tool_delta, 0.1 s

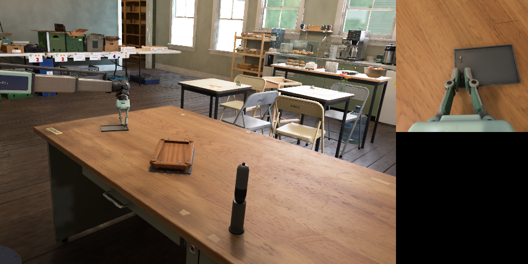R -388 551 1803, 18 79 -59, -96 0 -29, 11. Base. Camera 578, 2 31 95, 100 -6 0

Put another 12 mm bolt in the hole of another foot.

R499503502510500487500
